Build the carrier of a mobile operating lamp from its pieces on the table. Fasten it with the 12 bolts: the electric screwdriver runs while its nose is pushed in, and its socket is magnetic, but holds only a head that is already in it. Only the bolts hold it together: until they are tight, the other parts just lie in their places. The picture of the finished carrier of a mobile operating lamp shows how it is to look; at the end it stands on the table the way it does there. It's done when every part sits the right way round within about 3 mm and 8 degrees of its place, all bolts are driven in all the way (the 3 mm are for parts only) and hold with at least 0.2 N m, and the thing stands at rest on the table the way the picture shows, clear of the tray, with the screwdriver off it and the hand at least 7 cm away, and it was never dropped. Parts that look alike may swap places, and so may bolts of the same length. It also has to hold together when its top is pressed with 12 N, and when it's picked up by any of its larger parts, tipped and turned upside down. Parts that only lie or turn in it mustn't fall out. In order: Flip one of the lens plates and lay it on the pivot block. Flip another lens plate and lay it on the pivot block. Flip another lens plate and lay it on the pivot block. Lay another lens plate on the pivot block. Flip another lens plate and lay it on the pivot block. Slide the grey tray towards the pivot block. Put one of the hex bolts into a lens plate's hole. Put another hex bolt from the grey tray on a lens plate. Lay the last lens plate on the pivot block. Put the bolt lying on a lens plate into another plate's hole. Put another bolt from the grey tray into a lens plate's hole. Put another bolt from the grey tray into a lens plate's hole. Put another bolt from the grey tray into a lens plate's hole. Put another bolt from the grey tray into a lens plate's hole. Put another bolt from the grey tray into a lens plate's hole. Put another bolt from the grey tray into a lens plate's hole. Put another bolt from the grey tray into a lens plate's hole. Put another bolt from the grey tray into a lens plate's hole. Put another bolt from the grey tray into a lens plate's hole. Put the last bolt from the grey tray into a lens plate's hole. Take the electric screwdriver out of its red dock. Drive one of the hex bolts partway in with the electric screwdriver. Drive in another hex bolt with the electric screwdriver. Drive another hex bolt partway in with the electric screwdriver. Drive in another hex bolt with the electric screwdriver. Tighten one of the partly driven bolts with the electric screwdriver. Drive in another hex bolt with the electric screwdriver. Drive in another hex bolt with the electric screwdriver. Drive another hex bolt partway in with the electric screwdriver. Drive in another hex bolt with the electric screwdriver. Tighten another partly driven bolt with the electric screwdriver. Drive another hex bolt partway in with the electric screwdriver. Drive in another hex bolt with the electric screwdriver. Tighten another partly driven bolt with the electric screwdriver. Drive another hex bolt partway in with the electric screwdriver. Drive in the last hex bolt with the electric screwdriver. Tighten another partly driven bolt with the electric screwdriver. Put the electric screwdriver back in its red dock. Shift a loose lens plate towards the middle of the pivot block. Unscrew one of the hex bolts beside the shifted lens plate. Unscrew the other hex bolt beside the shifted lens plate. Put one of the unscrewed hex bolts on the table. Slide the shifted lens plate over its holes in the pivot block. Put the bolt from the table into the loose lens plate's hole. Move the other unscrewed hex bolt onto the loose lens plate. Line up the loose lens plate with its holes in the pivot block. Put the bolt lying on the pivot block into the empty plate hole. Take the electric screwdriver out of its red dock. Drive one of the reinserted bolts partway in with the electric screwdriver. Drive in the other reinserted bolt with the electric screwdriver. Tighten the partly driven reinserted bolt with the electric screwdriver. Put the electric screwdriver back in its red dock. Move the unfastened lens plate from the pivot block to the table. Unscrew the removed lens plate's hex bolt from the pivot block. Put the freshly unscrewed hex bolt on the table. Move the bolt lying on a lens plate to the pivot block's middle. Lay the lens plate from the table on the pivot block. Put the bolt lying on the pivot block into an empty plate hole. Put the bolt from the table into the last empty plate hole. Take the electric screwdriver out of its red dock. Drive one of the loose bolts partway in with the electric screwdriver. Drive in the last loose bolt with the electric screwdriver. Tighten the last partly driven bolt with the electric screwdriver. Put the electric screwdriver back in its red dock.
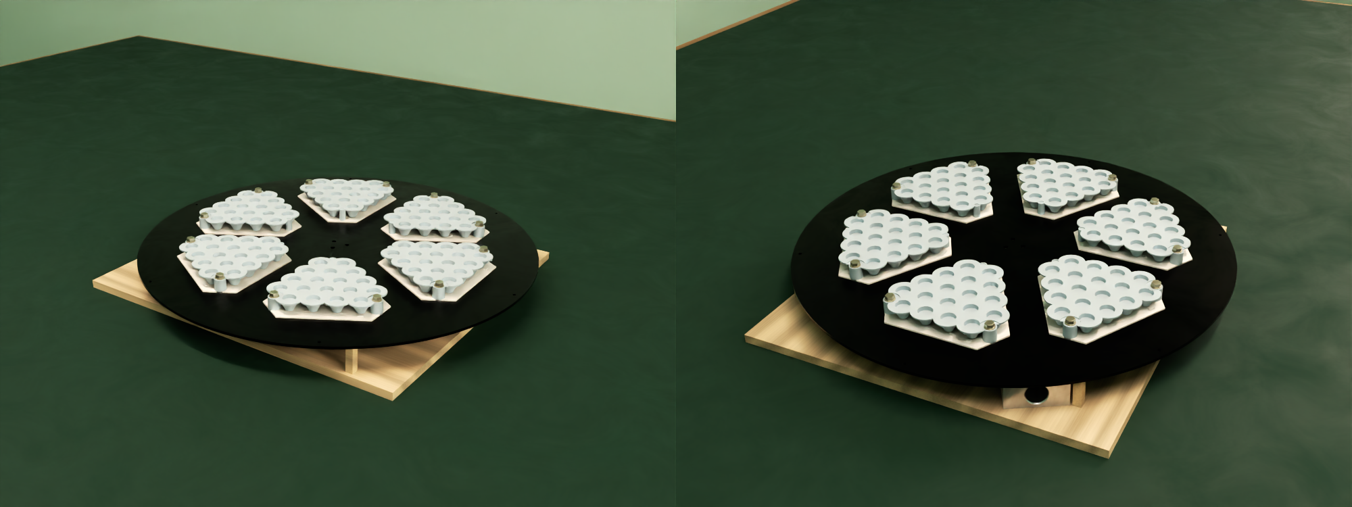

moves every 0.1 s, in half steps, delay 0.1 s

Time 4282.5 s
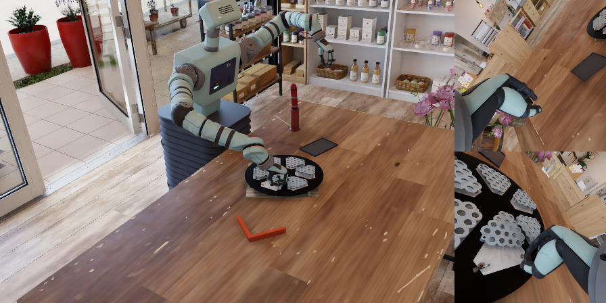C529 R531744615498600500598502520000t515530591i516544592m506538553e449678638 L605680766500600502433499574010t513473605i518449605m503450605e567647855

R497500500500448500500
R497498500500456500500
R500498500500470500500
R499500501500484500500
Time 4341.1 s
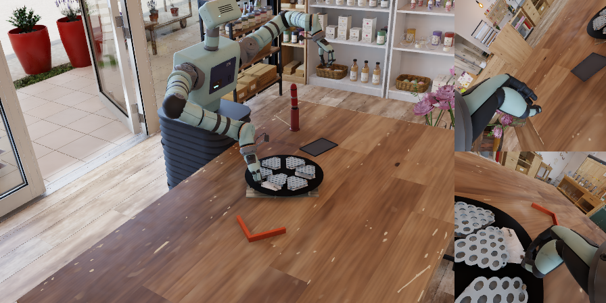C529 R516743624526596501497502400000t515534590i516545591m505537557e438665637 L606680766500600502433499574010t513473605i518449605m503450605e567647855

R483494483499474499500
R485496484499474499500
R483498486500474500500
R482498484501474499500
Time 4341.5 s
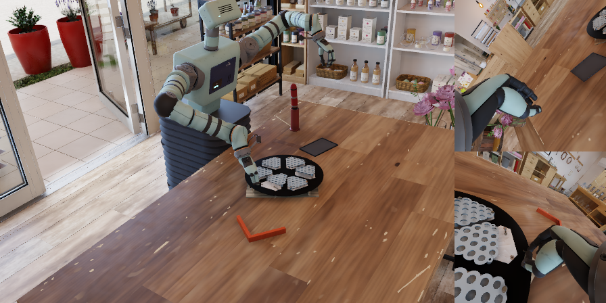C529 R512743621526596506517502401000t515534590i516545591m505537557e431663638 L605680766500600502433499574010t513473605i518449605m503450605e567647855

R480498483501474499500i500499499
R480498483500474500500
R483500483500474500500
R483498483500474500500
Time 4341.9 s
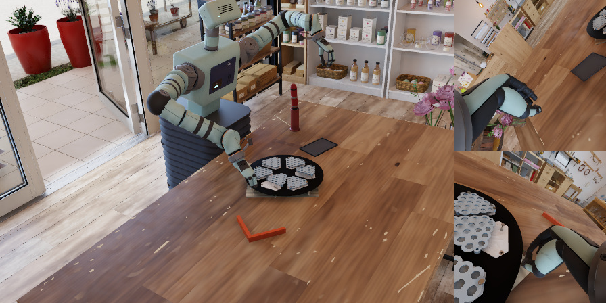C529 R508743617524596511536502407000t515534590i516545591m505537557e425661639 L605680766500600502433499574010t513473605i518449605m503450605e567647855

R485498484500474500500
R485498484500474500500
R483498486500474500500
R483498486500474500500e504484501
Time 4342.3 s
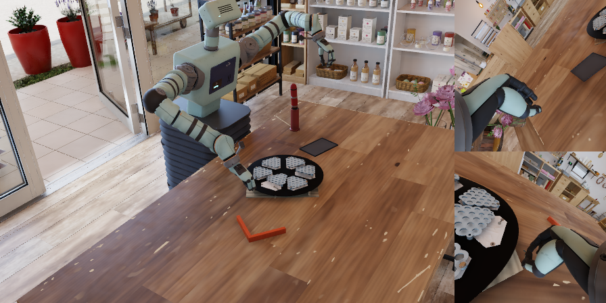C529 R505743613521596516555502416000t515534590i516545591m505537557e423659640 L605680766500600502433499574010t513473605i518449605m503450605e567647855

R483498486501474499500 Le503504497
R482498487501474499500i500499500e516482499
R482500484500474500500t500501500 Le504510496
R483494480497474500500
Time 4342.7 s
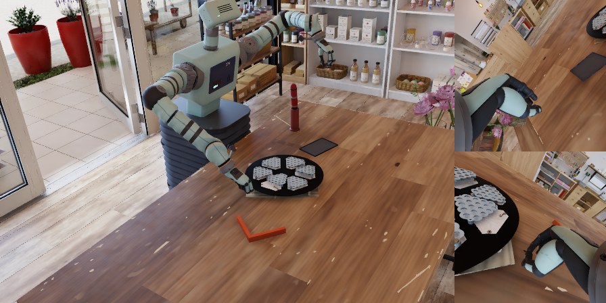C529 R501743610518596520570502428000t515534589i516545591m505537557e424655640 L606679766500600501433499574010t513473605i518449605m503450605e567646855

R482504487499472501500
R483494486500472500500
R483502489500476500500
R487508493500482500500
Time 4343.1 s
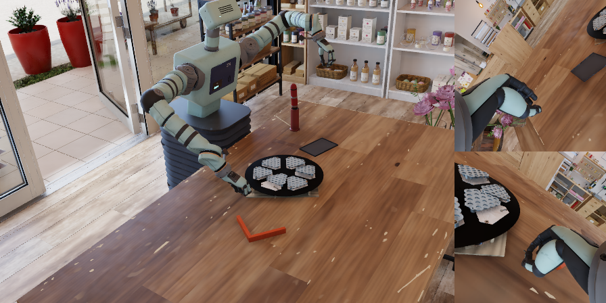C529 R496744606513597523583502444000t515535590i516545591m505537557e420663640 L605680766500600502433499574010t513473605i518449605m503450605e567647855

R492514494501488499500
R497520497
R499524501499498499500
R499518501
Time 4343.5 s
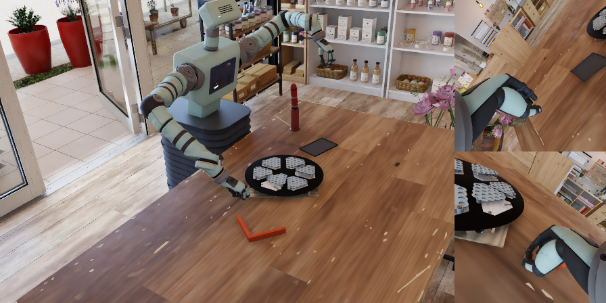C529 R495749604512596524587502450000t515535590i516545591m505537557e421668640 L606680766500600502433499574010t513473605i518449605m503450605e567647855

R500512503
R500506503
hold
hold
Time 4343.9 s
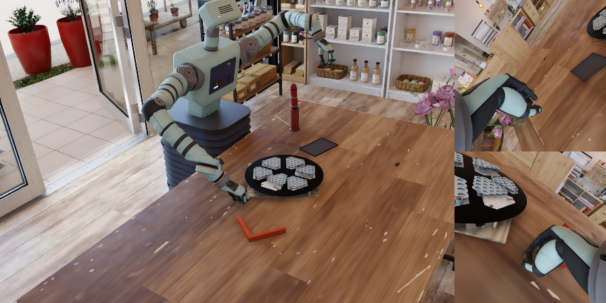C529 R495751605512596524587501450000t515535590i516545591m505537557e421669640 L605680766500600502433499574010t513473605i518449605m503450605e567647855

R499496501
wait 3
R499498501
R500500503
R500504503
R499506501
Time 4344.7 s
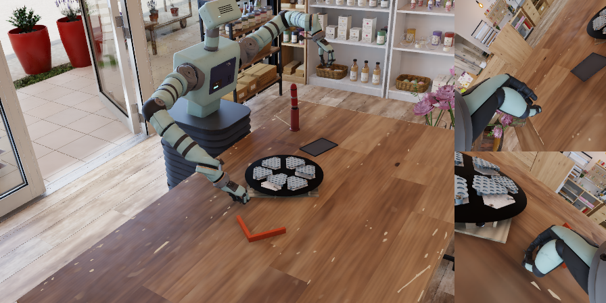C529 R495752605512596524587501450000t515535590i516545591m505537557e422670639 L605680766500600502433499574010t513473605i518449605m503450605e567647855

R499506501
R500506503
R499506501
R500504500
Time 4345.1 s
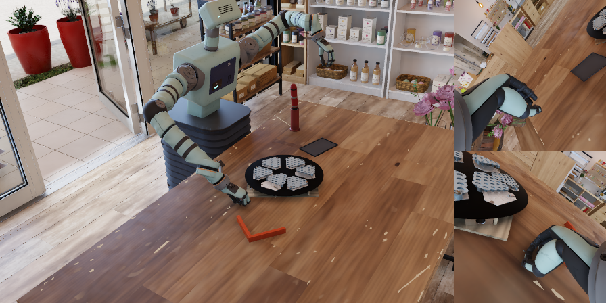C529 R495754605512596524587501450000t515535590i516545591m505537557e422671639 L605680766500600502433499574010t513473605i518449605m503450605e567647855

R499496501
R499496501
hold
hold
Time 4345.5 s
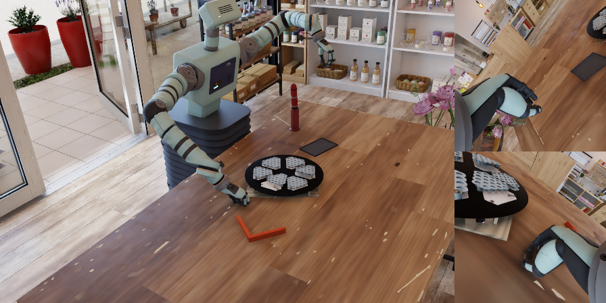C529 R495754605512596524587501450000t515534590i516545591m505537557e422671639 L605680766500600502433499574010t513473605i518449605m503450605e567647855

hold
hold
hold
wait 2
Rt500499500i500501500
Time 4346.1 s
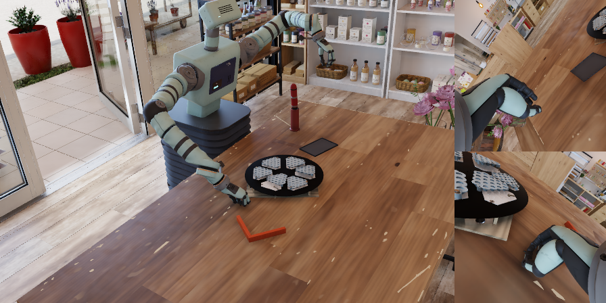C529 R495754605512596523587501450000t515534590i516545591m505537557e422671639 L605680766500600502433499574010t513473605i518449605m503450605e567647855

hold
Rt500498500i500502500
Rt500497500i500503500
Rt500496500i499503500m500500502
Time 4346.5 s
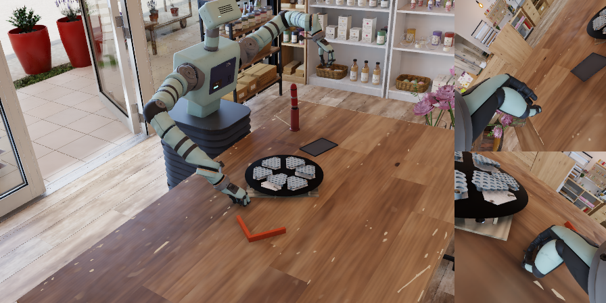C529 R495754605512596524587501450000t515533590i516547591m505537557e422671639 L605680766500600502433499574010t513473605i518449605m503450605e567647855

Ri499503501
Rt500498501
Rm500500502
hold
Rm500500502
Rt500499500i500501500m500500502
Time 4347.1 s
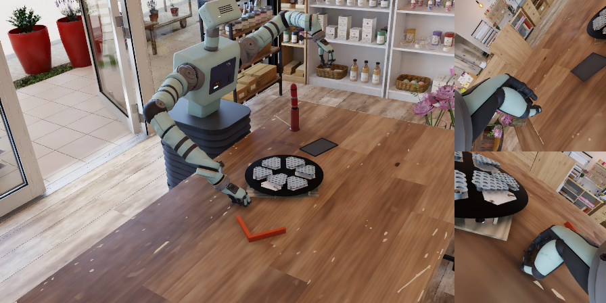C529 R495754605512596524587501450001t515529591i515550592m505537561e422671639 L605680766500600502433499574010t513473605i518449605m503450605e567647855

Rt500497500i500503500
Rm500500502
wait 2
R497492500t500499500
R494486497
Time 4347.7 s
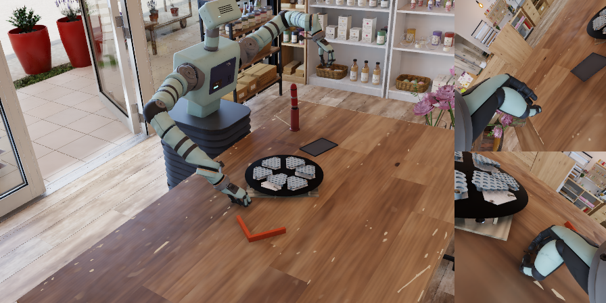C529 R495754605512596524587501450005t515527591i515553592m505537562e422671639 L605680766500600502433499574010t513473605i518449605m503450605e567647855

R494480494
R493476493
R493476493
R493480496
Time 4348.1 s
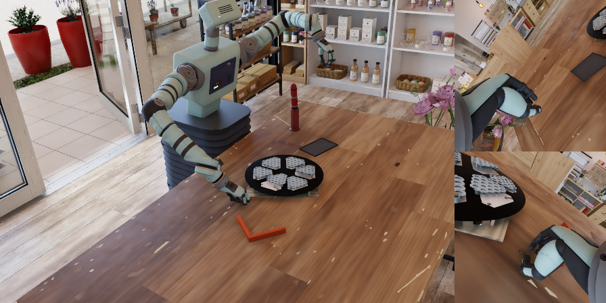C529 R494750603512596523587501450006t515526591i515553592m505537562e421669640 L605680766500600502433499574010t513473605i518449605m503450605e567647855

R496488499
hold
hold
R499496501
hold
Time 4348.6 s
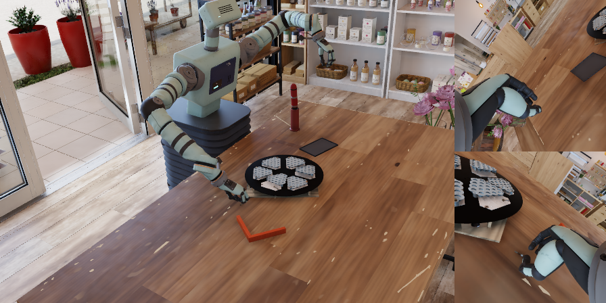C529 R493748602512596524587501450006t515526591i515553592m505537562e420668640 L605680766500600502433499574010t513473605i518449605m503450605e567647855

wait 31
R499494501499500501500
R500482503493502504500
R501468504484502507500
R501450507476504512500
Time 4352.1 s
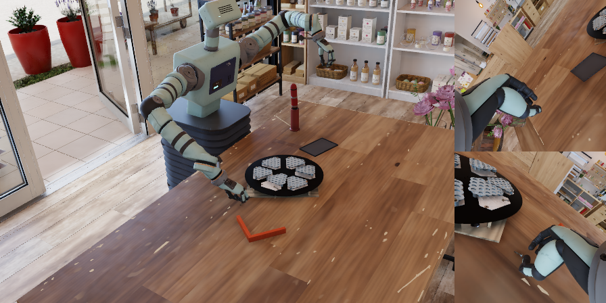C529 R493746602510598519586501450006t515526591i515553592m505537562e420664640 L605680766500600502433499574010t513473605i518449605m503450605e567647855

R501440507473506512500
R500448506477504508500
R499466501484502507500
R499482501493502504500
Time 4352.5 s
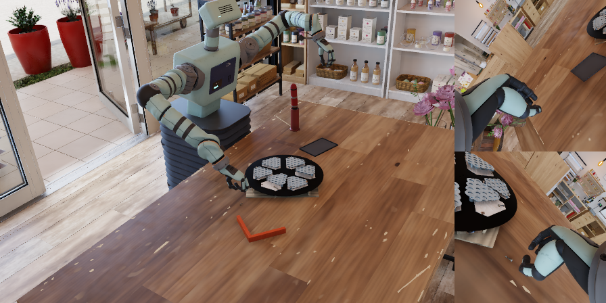C529 R494736603503600502585498447006t515526591i515553592m505537562e418654642 L605680766500600502433499574010t513473605i518449605m503450605e567647855

hold
hold
R499498501
hold
